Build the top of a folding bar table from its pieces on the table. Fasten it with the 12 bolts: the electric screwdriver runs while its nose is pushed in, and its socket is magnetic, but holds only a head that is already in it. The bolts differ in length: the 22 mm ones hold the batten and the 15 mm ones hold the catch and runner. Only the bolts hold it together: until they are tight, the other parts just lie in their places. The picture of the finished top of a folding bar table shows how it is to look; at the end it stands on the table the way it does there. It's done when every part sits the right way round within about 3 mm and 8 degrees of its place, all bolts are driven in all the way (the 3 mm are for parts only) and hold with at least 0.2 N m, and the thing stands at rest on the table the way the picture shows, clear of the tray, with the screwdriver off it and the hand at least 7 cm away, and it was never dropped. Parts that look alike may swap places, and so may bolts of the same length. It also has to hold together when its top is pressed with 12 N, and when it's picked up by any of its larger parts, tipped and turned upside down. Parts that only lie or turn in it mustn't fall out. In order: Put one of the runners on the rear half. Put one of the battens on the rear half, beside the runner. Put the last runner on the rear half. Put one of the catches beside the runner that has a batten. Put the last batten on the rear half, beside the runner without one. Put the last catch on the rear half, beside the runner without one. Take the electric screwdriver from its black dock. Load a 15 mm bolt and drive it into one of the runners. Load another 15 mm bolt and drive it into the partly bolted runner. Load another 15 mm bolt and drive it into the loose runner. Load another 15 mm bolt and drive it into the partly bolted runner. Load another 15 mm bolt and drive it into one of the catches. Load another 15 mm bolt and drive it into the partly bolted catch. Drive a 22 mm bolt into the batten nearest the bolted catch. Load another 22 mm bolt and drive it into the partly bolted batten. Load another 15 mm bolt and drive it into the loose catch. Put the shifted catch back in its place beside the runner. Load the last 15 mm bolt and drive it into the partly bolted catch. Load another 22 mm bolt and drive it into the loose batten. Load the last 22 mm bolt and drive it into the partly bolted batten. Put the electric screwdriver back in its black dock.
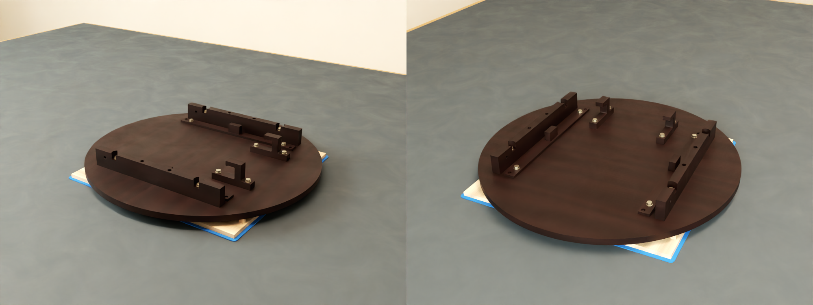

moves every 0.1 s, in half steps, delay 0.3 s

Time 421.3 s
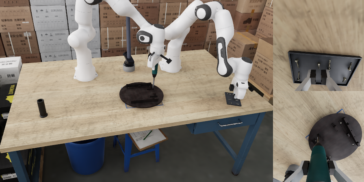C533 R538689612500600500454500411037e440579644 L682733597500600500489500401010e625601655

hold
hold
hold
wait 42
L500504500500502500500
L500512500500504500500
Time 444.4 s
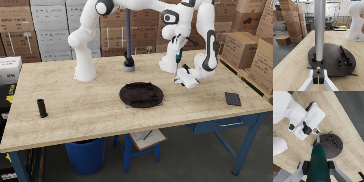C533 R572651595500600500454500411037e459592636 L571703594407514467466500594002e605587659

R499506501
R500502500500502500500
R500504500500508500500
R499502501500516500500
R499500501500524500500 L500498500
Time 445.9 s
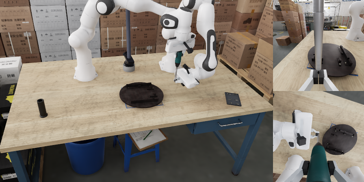C533 R571658594500600500410500456037e460593637 L571703594407514467466500594001e605587660

R499500499500550500500
R500500500500550500500
R500500500500552500500
R500498500500540500500
R500500500500510500500
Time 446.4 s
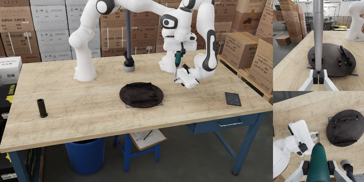C533 R571658594500600500400500502037e460592639 L571703594407514467466500594002e605587659

R500500500500490500500
R500500500500490500500
R500500500
R500500500500504500500
R501500499500506500500
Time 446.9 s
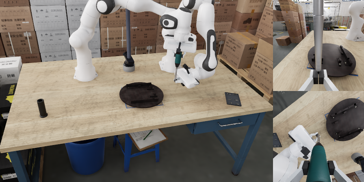C533 R571658594501600501403500524037e460592639 L571703594407514467466500594001e605587660

hold
hold
hold
hold
R500500500
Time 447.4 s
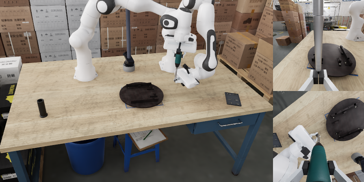C533 R571658594500600501403500526037e460593639 L571703594407514467466500594001e605587660

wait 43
L500500500500500500514
L500500500500500500509
hold
hold
hold
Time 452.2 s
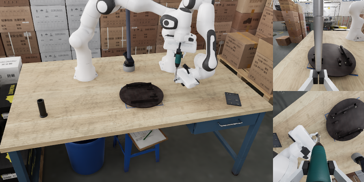C533 R571658594500600501403500525037e460593639 L571703594407514467466500594009e605587659

hold
L503500500
L514498506497502497500
R499498501 L529496511492504494500
R490502504499492501500 L549496517478508482500
R478508509499480501500 L562498519466514472500
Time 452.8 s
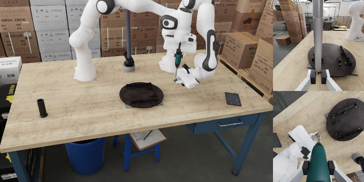C533 R571659594500600500403500525037e460593639 L571703594407514467466500594010e605587660

R461514517501464501500 L567500516457522466500
R444520522501454501500 L570504514453526465500
R430518527503446500500 L569504509452528463500
R420514531501440501500 L566506506452530463500
R416512530501438501500 L565510502453532465500
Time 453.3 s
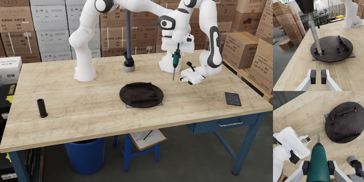C533 R568660596500600500401500516037e457589640 L582703598407522471476522594010e606585664

R418512533501438501500 L567512498453532467500
R421514527501438501500 L565510496454534469500
R424514524500438500500 L562510496457536469500
R428520526500438500500 L562510496457538469500
R436528525500440500500 L561510498459540470500
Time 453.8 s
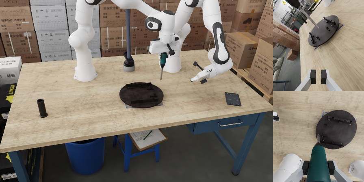C533 R549665603500600501407500463037e440579644 L600704600411541481514563576010e608584666

R453548517499448501500 L562510496459542470500
R472560505499458501500 L561510495460542472500
R487556501499478501500 L562510496461544473500
R496538498500494500500 L564508498463546472500
R499522501 L562508496464548473500
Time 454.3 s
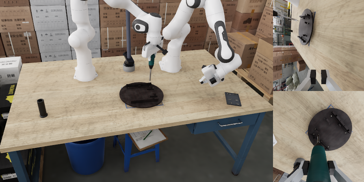C533 R530673610500600500445500416037e427574649 L618707599421561492557577529010e610585665

R499514501 L562510494466548472500
L560512491467550473500
R500500500 L560512491470550474500
L560512491473552474500
L564512492473552474500
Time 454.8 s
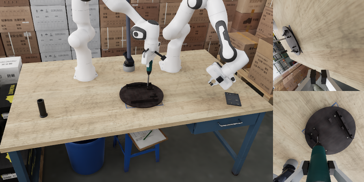C533 R528683610500600500454500411037e430575647 L633709598434575498574564479010e612587665

L564514492474554472500
L564516492477554472500
L561520492480554472500
L563524491481554471500
R500498500500498500500 L557532491483556470500
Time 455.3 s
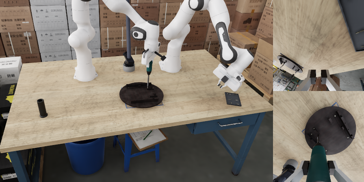C533 R528683610500600500454500411037e430575647 L651713595457590502561531427010e614589663

L553540492485556470500
L543552496488556470500
L534558498490552469500e508526471
L517556501494538476500
L507546502498522486500
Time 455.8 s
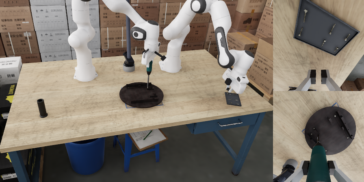C533 R528683610500600500455500411037e430575647 L665719593479598503524508403010e618592660

L503530503499508493500
L500518503
hold
hold
hold
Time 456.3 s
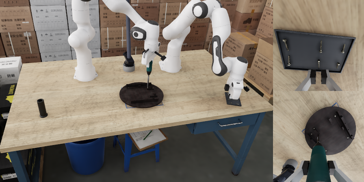C533 R528683610500600500455500411037e430575647 L672732593499600500489500401010e620598654

L500500500
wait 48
L500504497
R500500500 L499512496
R500504500 L499516496
R500506500 L499514499
L500510500
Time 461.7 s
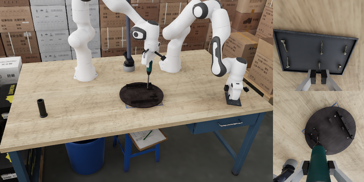C533 R528683610500600500455500411037e430575647 L672733593500600500490500400010e621599654

R500500500 L500506500
R500500500 L500504500
L500502500
hold
hold
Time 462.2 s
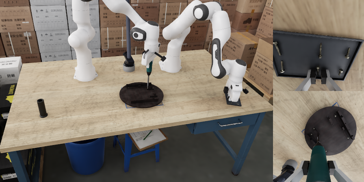C533 R528684610500600500455500411037e431576647 L672736593500600500490500401010e622601652

R499500499
R497502500
R499502501
hold
hold
hold
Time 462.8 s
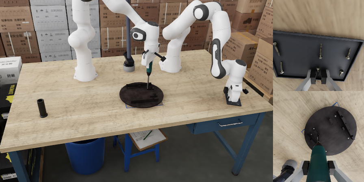C533 R528685610500600500455500411037e431576647 L672736593500600500490500401010e622601652

hold
hold
hold
hold
hold
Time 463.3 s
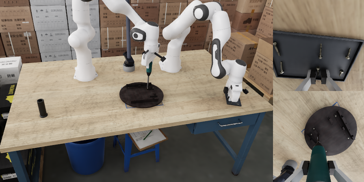C533 R528685610500600500455500411037e431576647 L672736593500600500490500401010e622601652

hold
hold
hold
hold
hold
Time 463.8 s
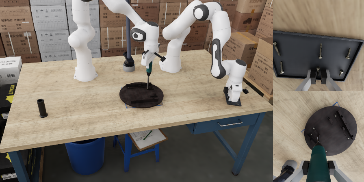C533 R528685610500600500455500411037e431576647 L672736593500600500490500401010e622601652

hold
hold
hold
hold
hold
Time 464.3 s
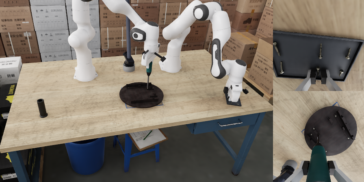C533 R528685610500600500455500411037e431576647 L672736593500600500490500401010e622601652

hold
L500500500500500500490
R500500500
R499502501
R499504501
R500504500
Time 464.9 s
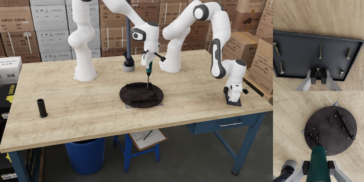C533 R528685610500600500455500411037e431576647 L672736593500600500490500401010e622601652

R501504499
hold
R500502500
hold
R499502499
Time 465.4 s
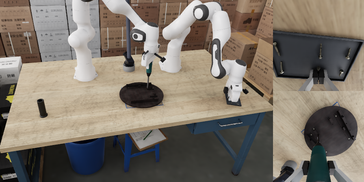C533 R528686610500600500455500411037e432576647 L672736593500600500490500401002e622601652

hold
hold
R497502500
hold
hold
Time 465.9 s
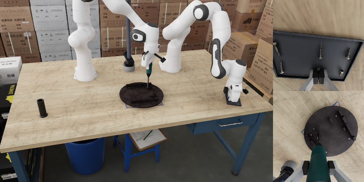C533 R528687610500600500455500411037e432576647 L672736593500600500490500401002e622601652

hold
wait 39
L500492500
L500478500500498500500
R499504499 L497458500501488507500
R500504500 L490444501504470519500
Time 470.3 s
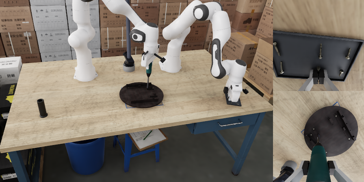C533 R527687610501600500455500411037e432576647 L672736593500600500490500401002e622601652

R500504500 L479440501508454526500
R500504500 L463446502512446530500
R500506500 L450454503514444533500
R500508500 L440460504516442532500
L435468504519442532500
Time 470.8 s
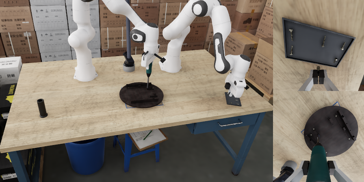C533 R528687610500600500454500411037e432576647 L670726593490599501510502400002e619595657

L431474502523444530500
L432482503526444531500
R499506501 L432486503527446529500
L432490503529446531500
L432492501530446529500
